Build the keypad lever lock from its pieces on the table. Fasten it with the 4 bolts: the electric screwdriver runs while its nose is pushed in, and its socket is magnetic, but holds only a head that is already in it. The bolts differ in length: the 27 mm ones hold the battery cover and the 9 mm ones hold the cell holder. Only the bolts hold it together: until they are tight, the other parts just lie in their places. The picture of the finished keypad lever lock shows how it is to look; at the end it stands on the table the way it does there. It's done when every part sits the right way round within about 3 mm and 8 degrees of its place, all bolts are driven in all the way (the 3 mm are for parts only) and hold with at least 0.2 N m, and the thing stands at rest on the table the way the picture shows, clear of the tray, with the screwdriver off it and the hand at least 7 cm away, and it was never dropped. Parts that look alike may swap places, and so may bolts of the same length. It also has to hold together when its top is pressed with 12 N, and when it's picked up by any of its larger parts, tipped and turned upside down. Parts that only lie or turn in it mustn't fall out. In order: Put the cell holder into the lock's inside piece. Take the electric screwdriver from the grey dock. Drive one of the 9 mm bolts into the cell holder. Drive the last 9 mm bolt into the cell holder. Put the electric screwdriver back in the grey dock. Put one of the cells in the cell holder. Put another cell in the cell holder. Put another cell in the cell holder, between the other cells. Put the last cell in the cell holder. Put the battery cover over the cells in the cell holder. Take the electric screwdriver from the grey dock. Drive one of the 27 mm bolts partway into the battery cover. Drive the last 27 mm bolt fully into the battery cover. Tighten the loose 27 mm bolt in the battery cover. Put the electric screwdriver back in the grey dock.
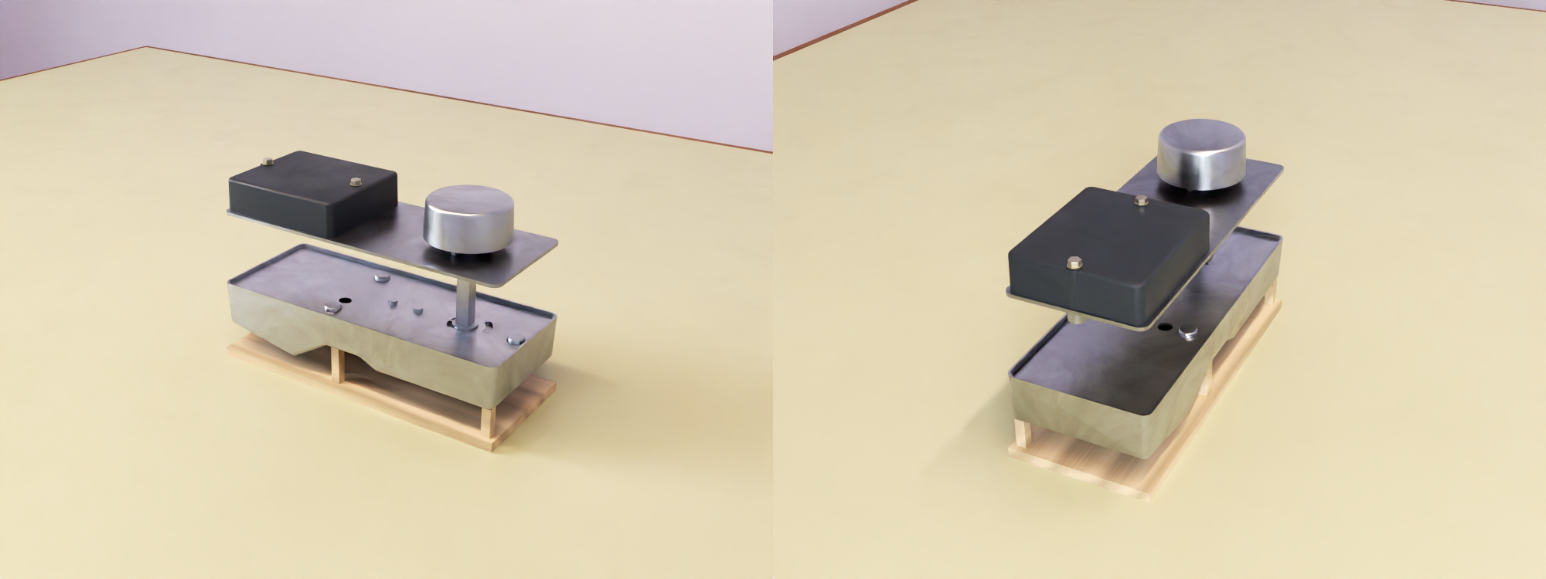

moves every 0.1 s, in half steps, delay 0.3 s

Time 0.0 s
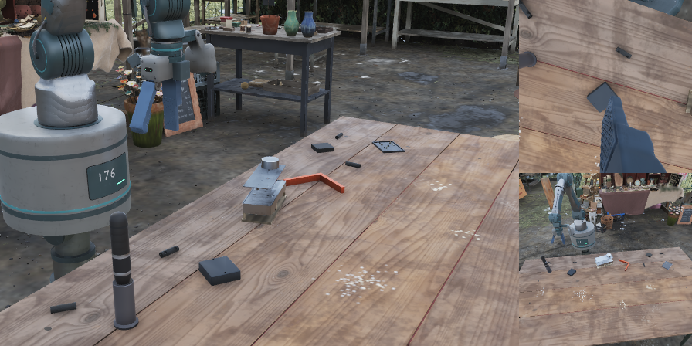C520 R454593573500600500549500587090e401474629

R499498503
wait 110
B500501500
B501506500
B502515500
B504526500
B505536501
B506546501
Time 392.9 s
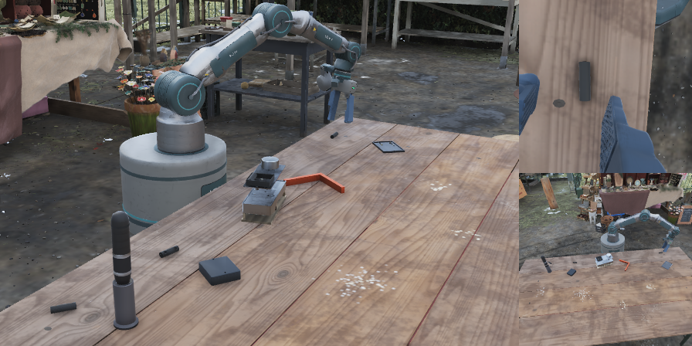C520 R567660835480597486431496572061e508564792

R497498500488538496500
R496500502488538497500
R498500504488538498500
R497502503487536499500
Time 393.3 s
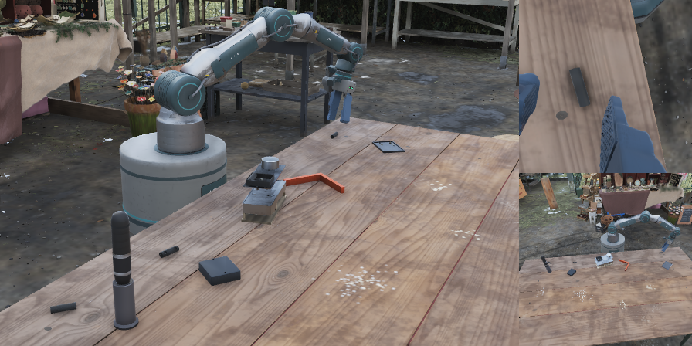C520 R567660836477596484453504588061e510567793

R497504503488536498500
R496504505486536498500
R497506503486538497500
R495508503486538498500
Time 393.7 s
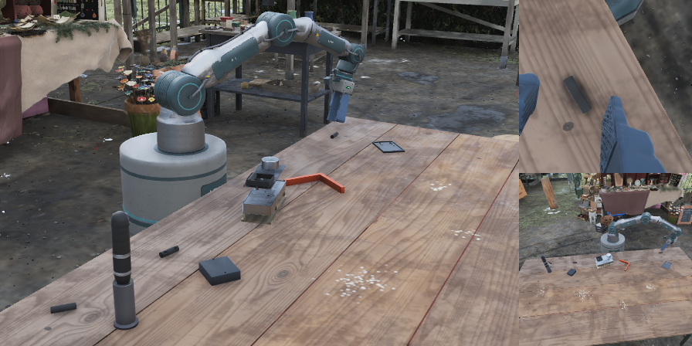C520 R567661837474595482481514597061e511571794

R496506502486536496500
R498508504486536495500
R498508504486536496500
R496510500486534497500
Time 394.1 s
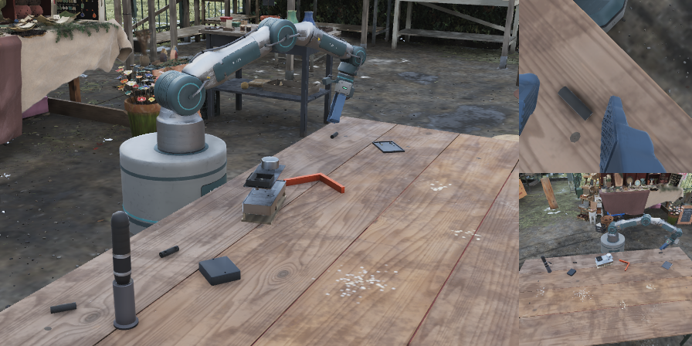C520 R567663838470593480504523597061e513576796

R498508500487530496500
R498506500489522496500
R498502500493514498500
hold
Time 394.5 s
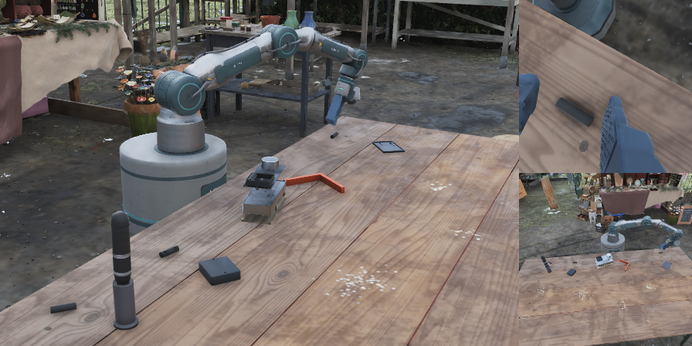C520 R567666839468592478530532590061e514582797

hold
R496498499
hold
hold
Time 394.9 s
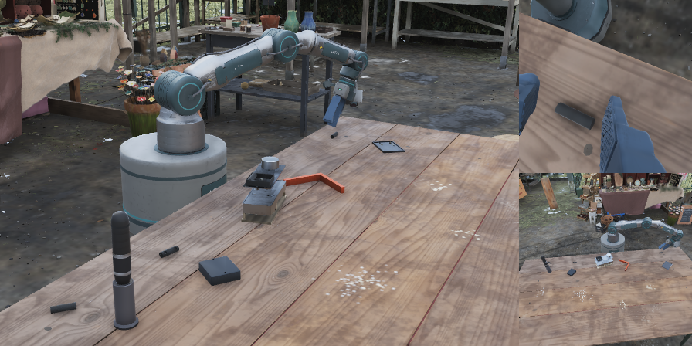C520 R567666839467592477534534588061e514584798

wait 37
R499498496503500497500
R500500494508502491500
R503500491516504483500
R507500489520504477500
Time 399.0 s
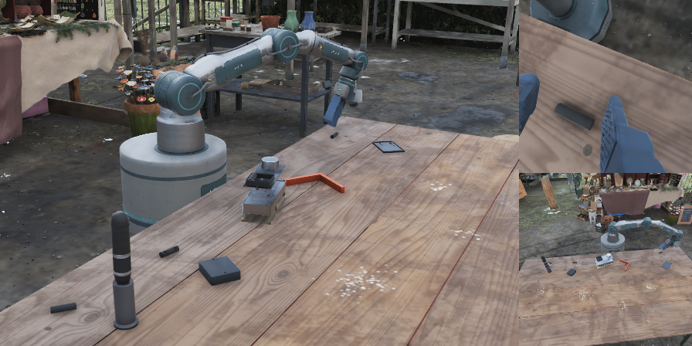C520 R567666839468592477534534588061e514583798

R511498488523504473500
R515498488524504470503
R515498488525504469503
R512500487525502470503
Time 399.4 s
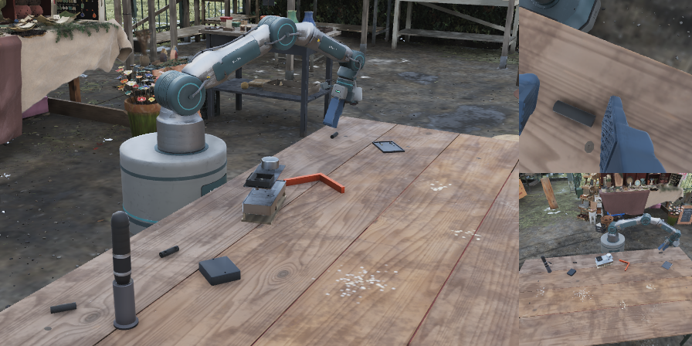C520 R568667837478597488539520590061e510567792

R509502485522502475497
R507502488518504478500
R504506494512502485500
R499510498507500492500
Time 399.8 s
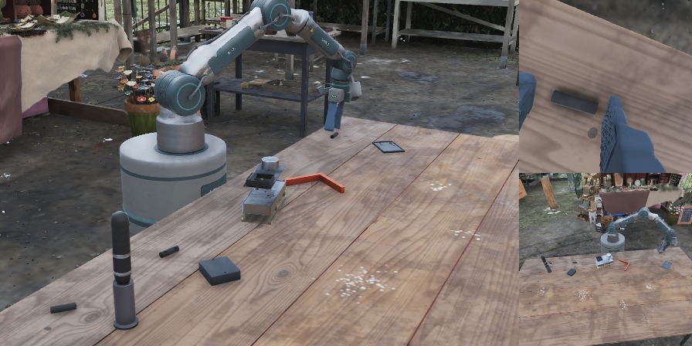C520 R571668835498600505542496590064e505553785

R498510501503500496500
hold
hold
hold
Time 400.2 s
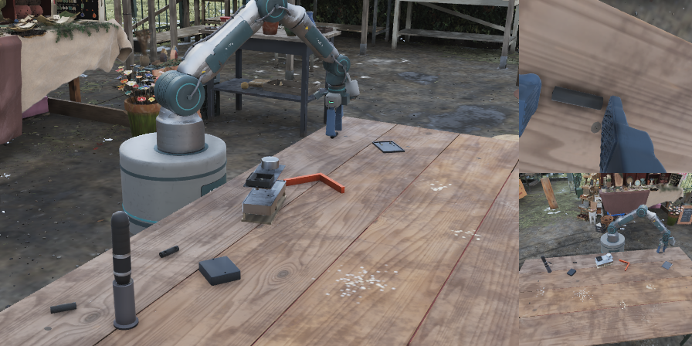C520 R572670834507599513543485589060e503550783

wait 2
R496498498500500500492
hold
R495500496500500500482
hold
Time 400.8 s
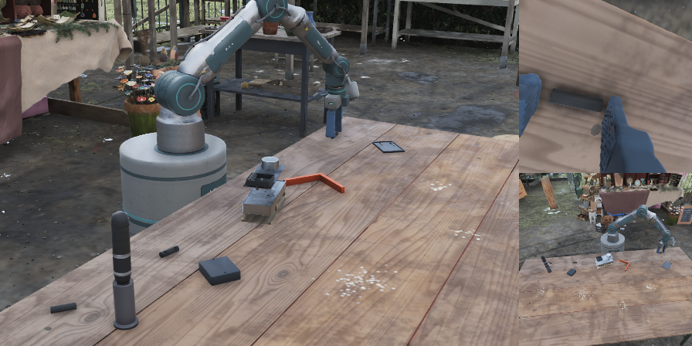C520 R572671834508599513543485589060e503550783

R497498499500500500492
hold
R497498499
hold
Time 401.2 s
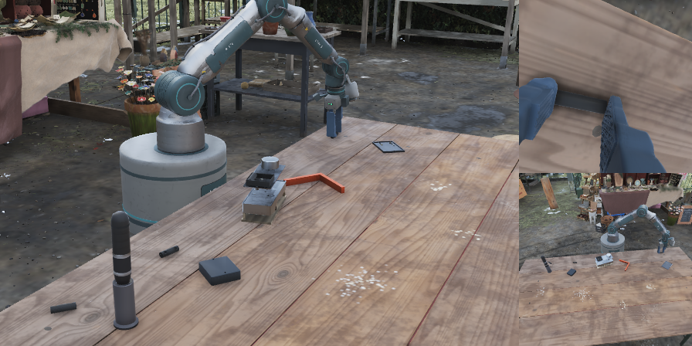C520 R572671834507599513543485589046e503550783

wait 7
R497496499
R497482499
R497460499500502500500
R491448480498506501500
R484450456498512504500
R472458428497522506500
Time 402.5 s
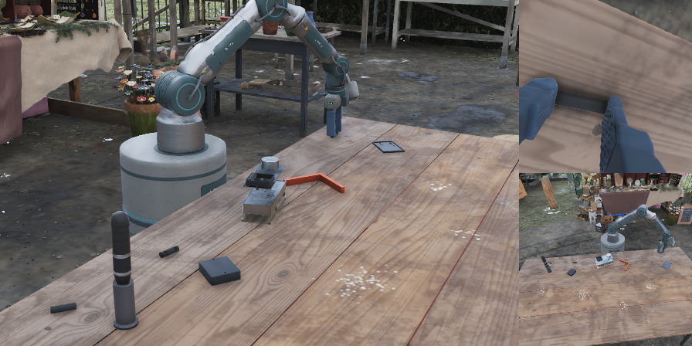C520 R572666833508599513544485589046e502548782

R462462413496530509500
R456466399495532511500
R458470391494534509500
R460472390495536509500
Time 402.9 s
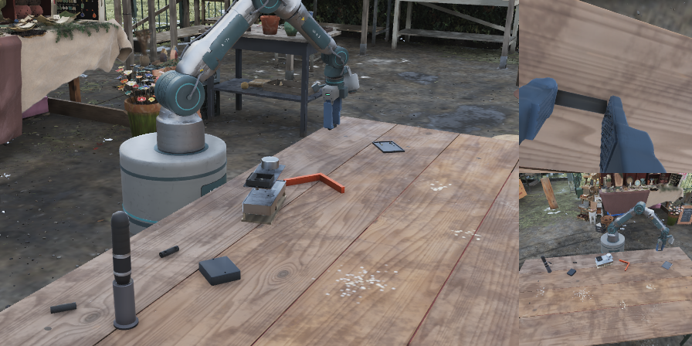C520 R567659821505599510556488582046e497539775

R460470390495536510500
R460472394493536510500
R460476395494538508500
R464480395494540508500
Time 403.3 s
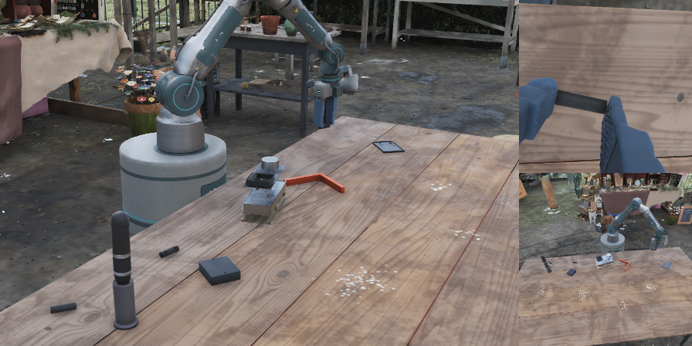C520 R559654800501600507575494566046e491530763

R468480392496540507500
R467484392496540507500
R462486395495540506500
R461484400495540507500
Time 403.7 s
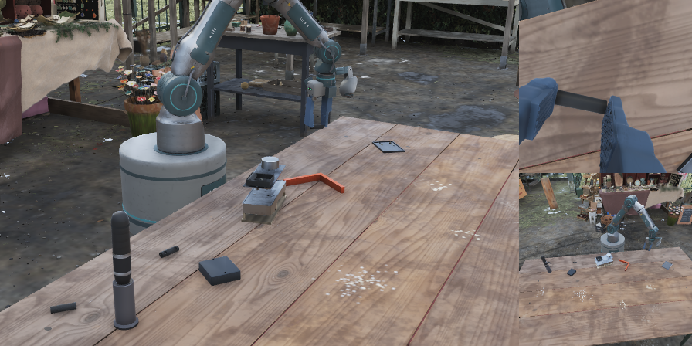C520 R552649776497600505591500541046e484524753

R464480406494540504500
R468480409495540505500
R468484411495540503500
R470486412498540504500
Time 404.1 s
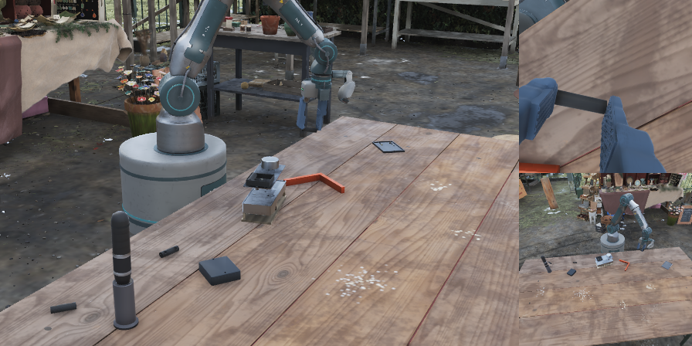C520 R545646756495600504599504513046e477520745

R470486414498540502500
R472486412496540502500
R474484412496540502500
R474484415496540503500
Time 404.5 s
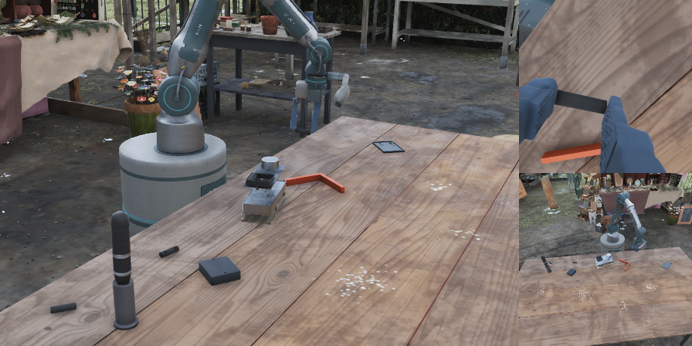C520 R540644741494600505599506489046e471517738

R473484418496540501500
R471484419496540501500
R470484417496540501500
R473486418496540502500
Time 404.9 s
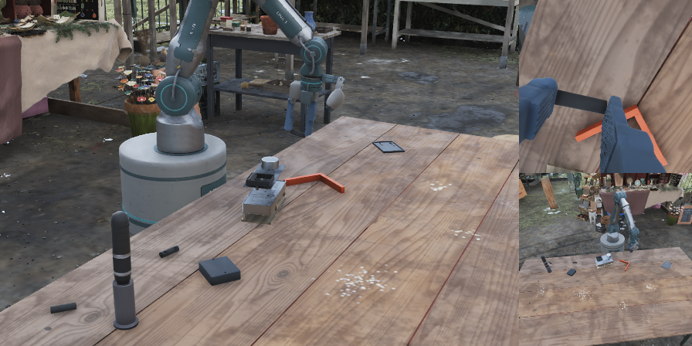C520 R534641722495600505591507458046e466515733

R473488419496540500500
R472488418496540501500
R471486416496540501500
R473484418496540501500
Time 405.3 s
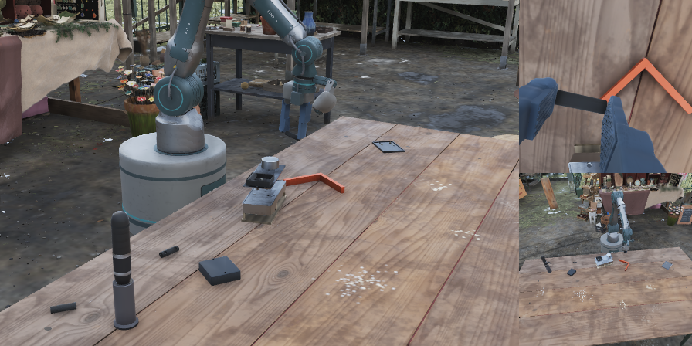C520 R529638706496600505575507434046e462515729

R471484418494540500500
R469488419496540499500
R469490418496540499500
R469492414496540500500
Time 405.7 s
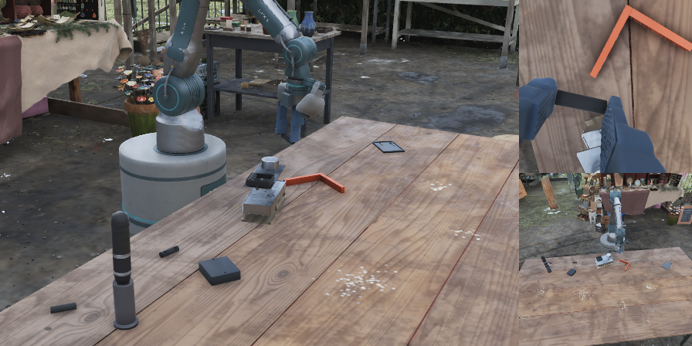C520 R524636691497600504557506418046e459514726

R470492412496540500500
R471494411496540500500
R472494410496540501500
R471496409496540501500
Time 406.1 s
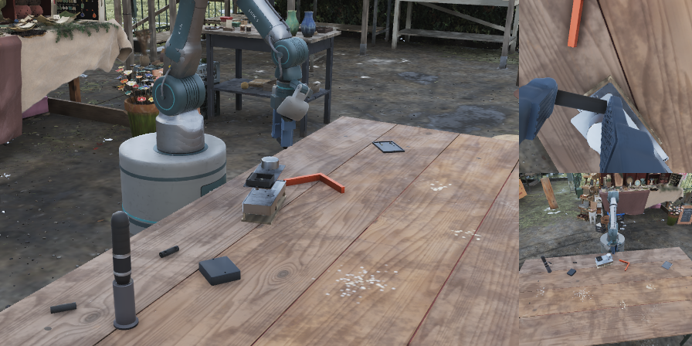C520 R517635674499600503532504405046e458515721

R469496406496540501500
R471498404494540499500
R470498405494540500500
R474508415494534500500
